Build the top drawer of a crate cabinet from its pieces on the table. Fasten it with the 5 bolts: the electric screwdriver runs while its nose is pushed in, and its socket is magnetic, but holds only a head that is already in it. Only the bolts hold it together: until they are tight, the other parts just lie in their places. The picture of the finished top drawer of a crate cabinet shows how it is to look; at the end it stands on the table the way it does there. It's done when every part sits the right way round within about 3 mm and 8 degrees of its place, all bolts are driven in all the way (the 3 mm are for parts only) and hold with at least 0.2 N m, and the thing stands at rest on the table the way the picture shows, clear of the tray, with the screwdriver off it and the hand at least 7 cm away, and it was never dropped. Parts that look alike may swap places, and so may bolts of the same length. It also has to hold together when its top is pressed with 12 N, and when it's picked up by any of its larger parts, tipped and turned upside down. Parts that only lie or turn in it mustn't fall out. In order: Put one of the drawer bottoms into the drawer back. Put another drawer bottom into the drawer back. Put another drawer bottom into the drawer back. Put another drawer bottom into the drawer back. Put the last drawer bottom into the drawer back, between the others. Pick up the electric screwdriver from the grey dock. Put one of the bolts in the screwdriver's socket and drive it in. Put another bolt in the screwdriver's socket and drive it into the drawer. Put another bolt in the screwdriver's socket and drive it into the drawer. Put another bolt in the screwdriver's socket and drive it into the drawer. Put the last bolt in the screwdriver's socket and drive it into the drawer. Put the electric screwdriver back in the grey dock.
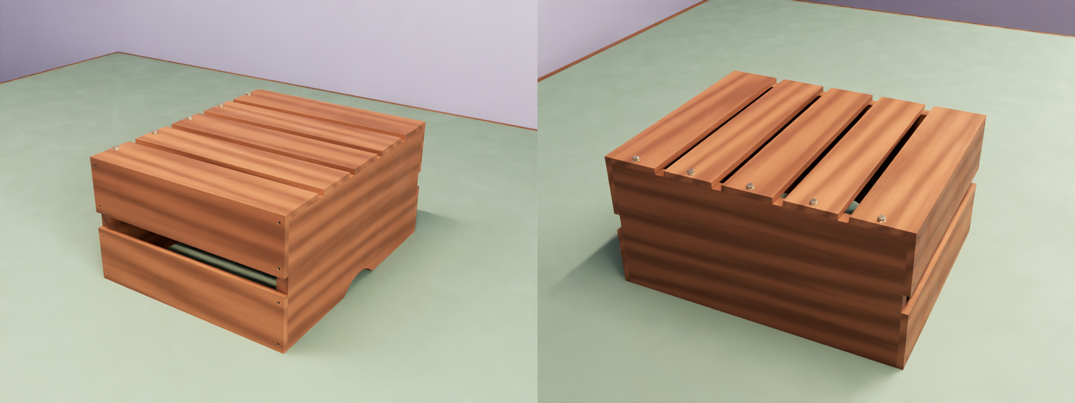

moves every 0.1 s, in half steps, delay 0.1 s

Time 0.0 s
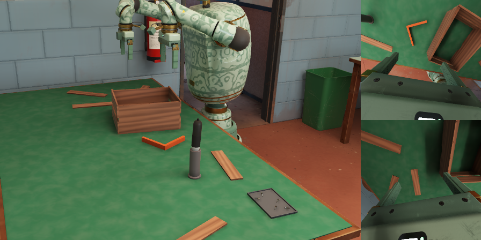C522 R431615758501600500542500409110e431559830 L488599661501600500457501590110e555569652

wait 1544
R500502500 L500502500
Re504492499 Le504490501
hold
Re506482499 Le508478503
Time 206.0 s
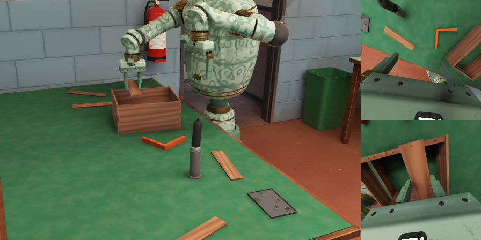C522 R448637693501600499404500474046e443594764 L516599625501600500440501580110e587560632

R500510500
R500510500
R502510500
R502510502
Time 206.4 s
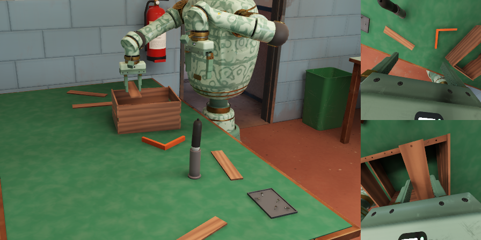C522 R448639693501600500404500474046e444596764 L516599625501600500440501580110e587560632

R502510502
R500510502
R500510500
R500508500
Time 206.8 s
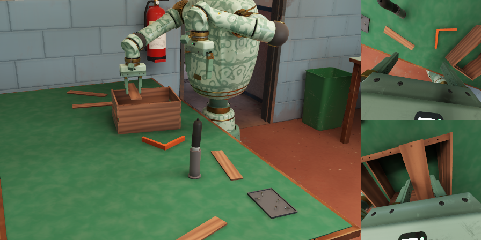C522 R448642694501600499404500474046e444597765 L516599625501600500440501580110e587560632

R502510500
R502510502
R502510502
R502508500
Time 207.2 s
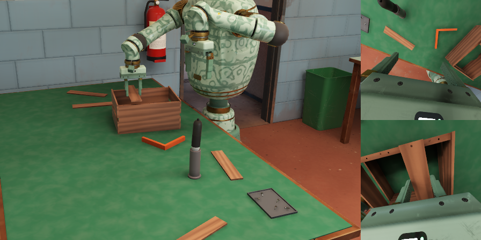C522 R448644694501600499404500474046e445599765 L517599625501600500440501580110e587560632

R502508500
R500506500
R500506500
R500504500
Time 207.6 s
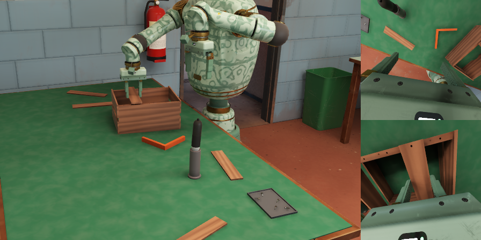C522 R448646694501600499404500474046e446600765 L517599625501600500440501580110e587560632

R502504502
R502504502
R500504502
hold
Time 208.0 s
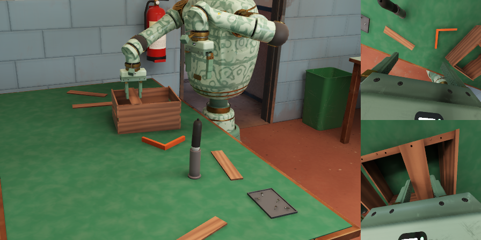C522 R448647694500600499404500474046e446600765 L517599625501600500440501580110e587560632

R500502502
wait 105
R500502502500500500515
R500502502500500500511
hold
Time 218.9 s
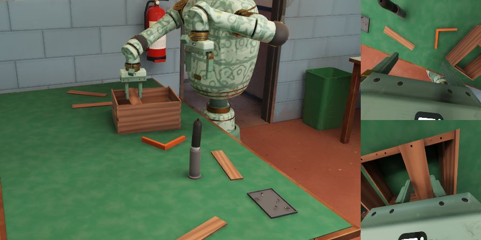C522 R448648694501600499404500474058e446601765 L517599625501600500440501580110e587560632

hold
hold
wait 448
R502496500
R502490500
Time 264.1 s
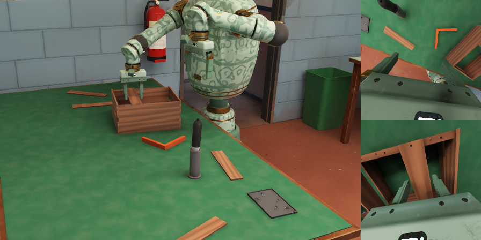C522 R448648694501600499404500474057e446601765 L517599625501600500440501580110e587560632

R500482500
R498476502
R495470505500506500500
R492468511500518500500
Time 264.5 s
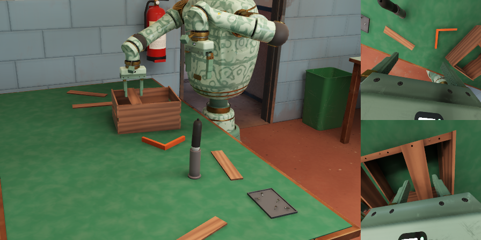C522 R448644694501600499403500474057e445599765 L517599625501600500440501580110e587560632

R487472520500534500509
R479480529500552500500
R472488540500570500500
R466494547500582500500
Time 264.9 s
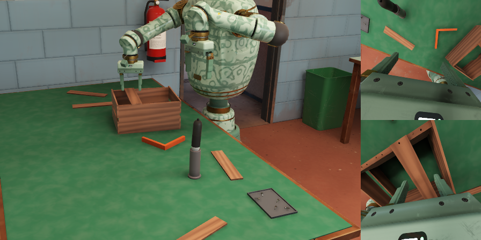C522 R445639697500600499400500498066e441595769 L517599625501600500440501580110e587560632

R464498551502586498500
R463500553502588498500
R463500553500590500500
R462500553500590500500e480490554
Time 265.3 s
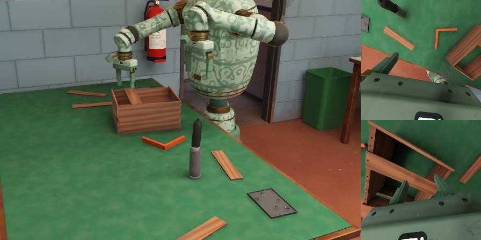C522 R437639709500600500423500563066e434592779 L516599625501600500440500580110e587560632

R460500552500588500500
R460498552500588500500
R462498551502588498500
R464500551502588498500
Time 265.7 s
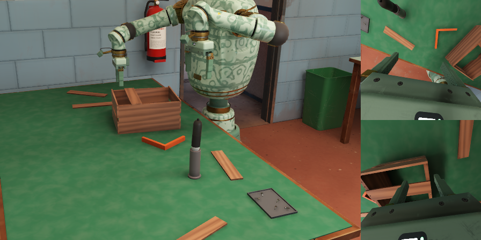C522 R429639718500600499470501595066e430589791 L517599625501600500440501580110e587560632

R462502551500590500500
R462502549500590500500
R462504549500588500500
R464506547500588500500
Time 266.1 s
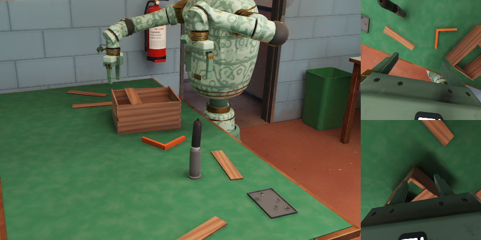C522 R420639729500600500542500591066e427585801 L516599625501600500440501580110e587560632

R467514545502588500500
R469522544502588500500
R472530540500590500500
R474536538500590500500
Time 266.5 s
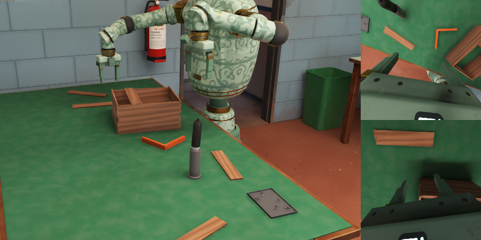C522 R412643739500600501589500546066e426584809 L517599625501600500440501580110e587560632

R474540538500588500500
R472542538500588500500
R472542538500588500500
R472540536500588500500
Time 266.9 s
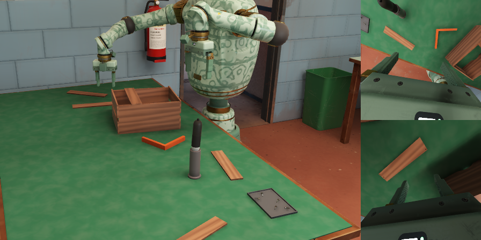C522 R405652747501600500598499482066e427585815 L516599625501600500440501580110e587560632

R472540536500588500500
R472540538500588502500
R474540536500584502500
R479540533500576500500
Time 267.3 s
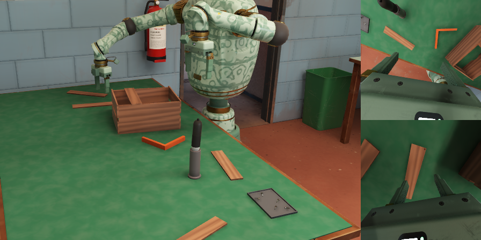C522 R399661755501600500567500426066e428587819 L516599625501600500440501580110e587560632

R482536526500562500500
R487532518500544502500
R494526511500524502500
R499522506498510500500
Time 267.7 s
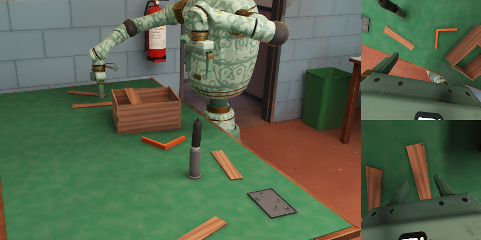C522 R396668760501600500534500406066e429590820 L516599625501600500440501580110e587560632

R500518502
R498510500
R500504500
hold
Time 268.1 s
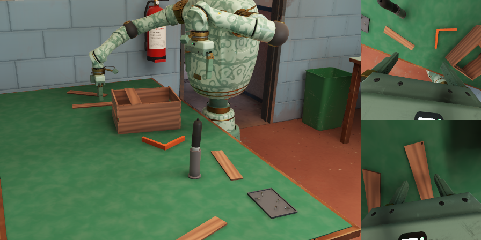C522 R395672761501600499529499404066e430591820 L516599625501600500440501580110e587560632

R502500500
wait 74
R500502500500500500493
R500506500
R500514498500500500496
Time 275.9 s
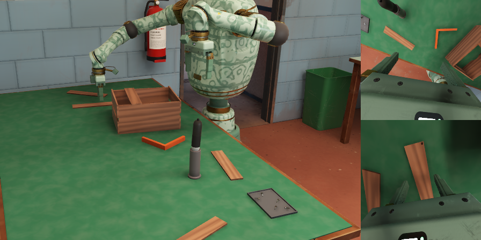C522 R396672761501600499530499405060e430592820 L516599625501600500440501580110e587560632

R502524498
R502528498
R500526500
R502522498500500502500
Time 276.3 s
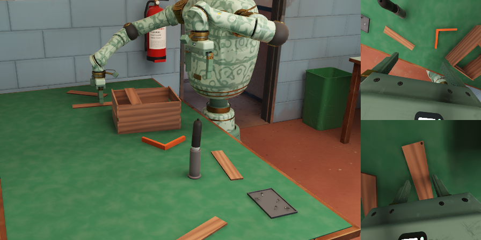C522 R396677760501600499530499404056e431594818 L516599625501600500440501580110e587560632

R502514500
R500506500
hold
R500500500
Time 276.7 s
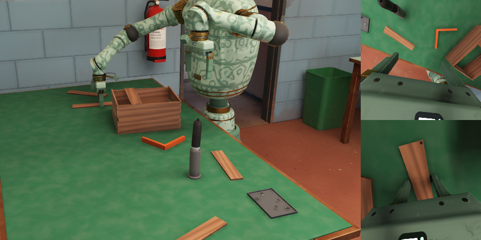C522 R396680760500600499530499405056e431596817 L516599625501600500440501580110e587560632

R500500502500500500493
hold
R500498500500500500493
hold
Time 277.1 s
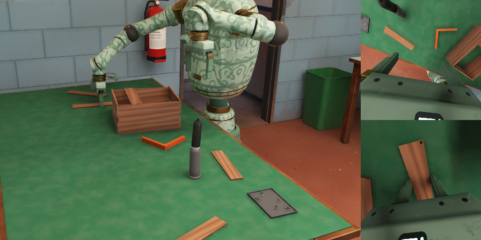C522 R396680760501600499530499405049e431596817 L516599625501600500440501580110e587560632

R500500500500500500493
hold
hold
R502498500500500500504
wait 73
L500498502500500500460
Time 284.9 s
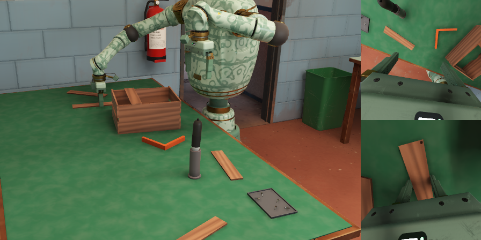C522 R396680760501600500530499405046e431596816 L516599625501600500440501580110e587560632

R500490502 L497498508504506503460
R500476502 L494500515507514507468
R500454502 L485500530514524514500
R500434500 L475502547519536521500
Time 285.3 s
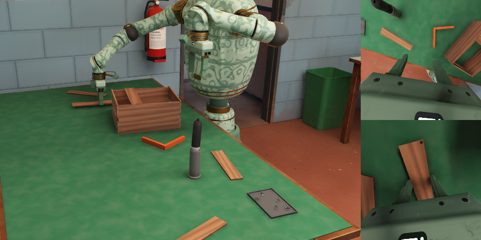C522 R396677760500600499530499405046e431595818 L515599628497600504446496584066e587561632

R502416500 L467502560524548530500
R502402498 L463500567527556537500
R502396500 L463500571526558542500
R502396500 L462498573523558548500
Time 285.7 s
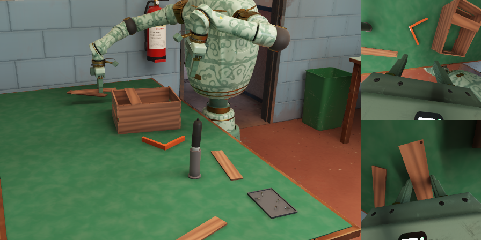C522 R396661760500600499530499405046e429587822 L509599638483596521476475594066e589565633

R509402495497504495500 L462496573520556552500
R520410487491506491500 L463494571518554555500
R536422477482510483500 L461494571515550559500
R549432469477514478500 L461494571513546563500
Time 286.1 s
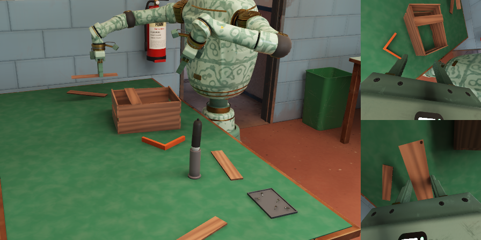C522 R399639758504600494527494404046e428578826 L500599655462579549534463587066e591571633

R560440465472516473500 L461492571510542566500
R569442460466518469500 L463492571510538568500
R575444459465520464500 L465492569507534572500
R577444457467520463500 L467490568505528574500
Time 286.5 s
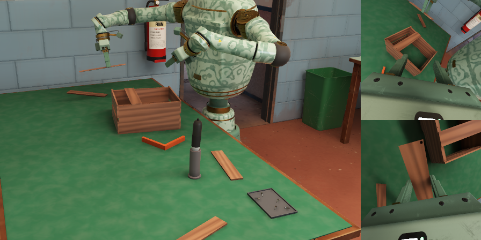C522 R412626751521594472511470405046e429575831 L491597670448553567571483568066e591580635

R577442457467518463500 L465488567505524576500
R575442457468518461500 L466488566503520575500
R575442459468516459500 L466488566501514571500e475582531
R575440463470516459500 L468490564502508563500
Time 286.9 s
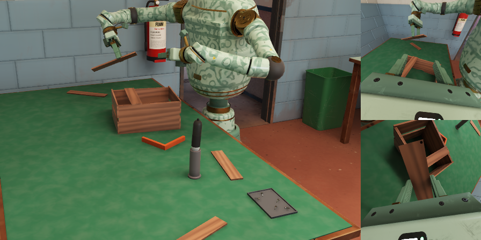C522 R428614742539576449487449415046e431575837 L484595684440521577580525555066e588594639

R575438463470514459500 L469494558503504549500
R572438465470512457500 L470496550501502533500
R571440462472510455500 L472496540499500518500
R571440460472510455500 L477498533
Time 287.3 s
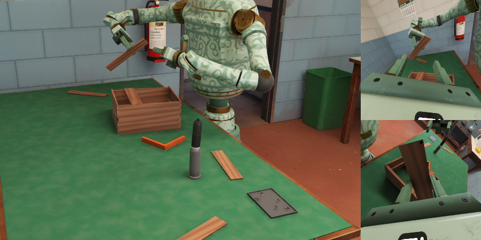C522 R444602734552550431463441428046e433577841 L477594695440501580570549552066e581610646

R571438460472508455500 L484498522500500502500
R571436460473508453500 L490500515
R569440460476506458500e503550480 L495500507
R565448457479504464500e505566468
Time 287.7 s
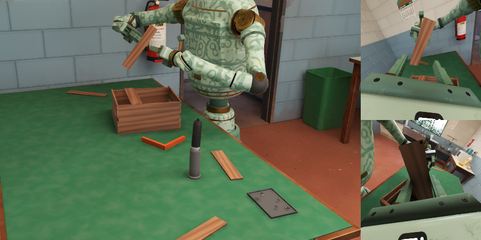C522 R459589726559519422440445442046e434582841 L474594700440500580569550552066e576612648

R558462452484502473500e503566454
R550474451489500482500e500558445
R542486452493500491500
R535494457 L500500502
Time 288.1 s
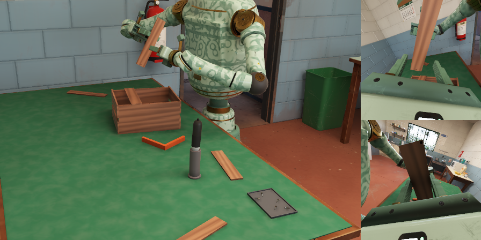C522 R471582716561500420431451447046e435595832 L474594700440500580569550552066e576613648

R525498469
R517500480
R509500491
hold
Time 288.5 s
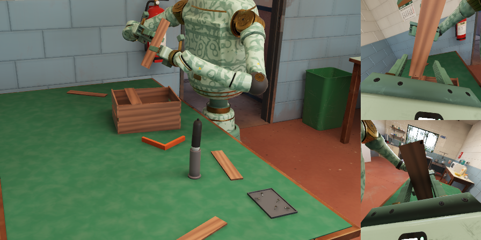C522 R476581710560500420430451448046e433597824 L474594700440500580569550552066e576613648

R500500500
hold
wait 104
L500498500500500500493
L497498506
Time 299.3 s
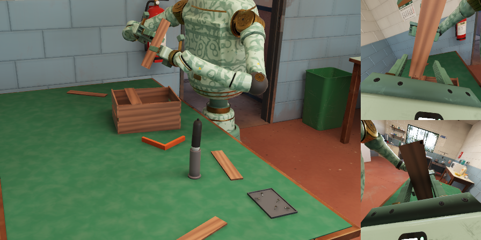C522 R476582709560500420430451448046e433597824 L473594700439500580569550552066e576613648

L492498511500500500496e492496499
L489500517
L487500518
L487498520
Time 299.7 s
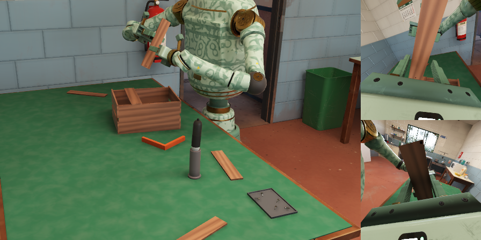C522 R476582709560500420430451448046e433597824 L472594702440500580569550552055e574612648

L487498518
L492498513
L495498507
hold
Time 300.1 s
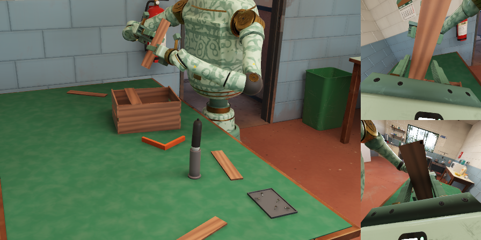C522 R476582709560500420430451448046e433597824 L469594705440500580569550552055e571613648

hold
L502500500502500500493
hold
L502498500500500500493
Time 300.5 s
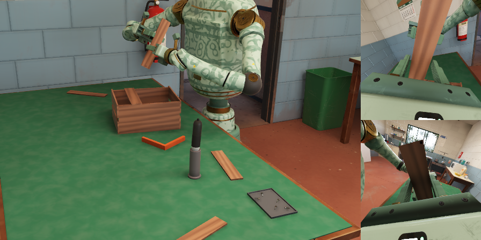C522 R476582709560500420430451448046e433597824 L469594706439500580569550553049e570613649

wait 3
L500500500500500500493
L500500500500500500504
hold
L502498502
hold
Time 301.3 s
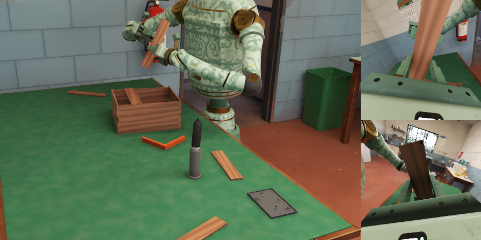C522 R476582709560500420430451448046e433597824 L469594706439500580569550553046e570613649

hold
hold
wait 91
R500500500500500500520
hold
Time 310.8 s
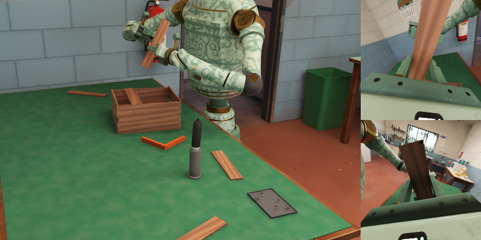C522 R476582709560500420430451448046e433597824 L469594706439500579569550553046e570613649

hold
hold
R500498502
R496498510
R489500517 L500500498
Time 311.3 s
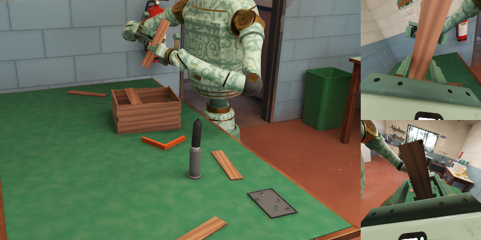C522 R475581710560500420430451448066e433597824 L469594706439500580569550553046e570613649

R479500529 L503500496
R470500540502500502500 L505500493
R464504549505500507500 L510498489
R459510554508500511500 L512500486498500498500
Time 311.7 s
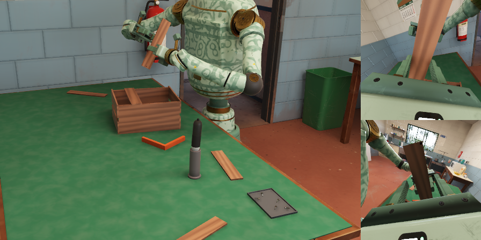C522 R470582716560501420431450447066e435596830 L470594705439500580569550553046e571613649

R457520556515498521500 L513506484495500495500
R457528554520498527500 L510512485489500490500
R455532554525496534500 L507522491482500483500
R455536556528496539500 L507530497475500478500
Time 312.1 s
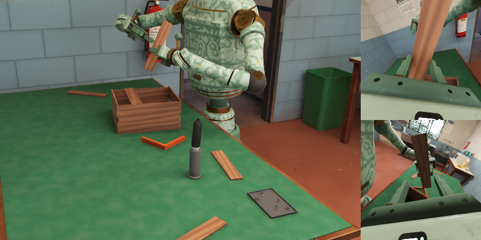C522 R462586727559516421438447442066e436588841 L472595702439505579571549551046e574610646

R453538555530494539500 L504538503470498473500
R453536555530494539500 L503540505466498470500
R453536554532492539500 L502542502464498470500
R455536554532490539500 L502540500464500468500
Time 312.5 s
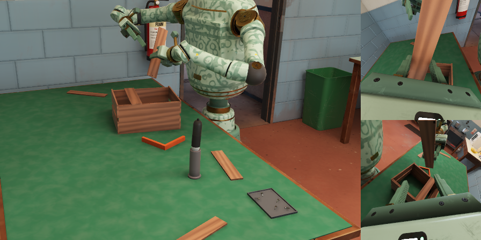C522 R452593738553548430456445429066e437578847 L472603702442532575579544542046e572601640

R455536554533490537500 L502538500464498468500
R455534554533490537500 L502538500462498468500e450448486
R453532555533488537500 L504538501462498470500
R451532557533488535500 L504538499464496470500
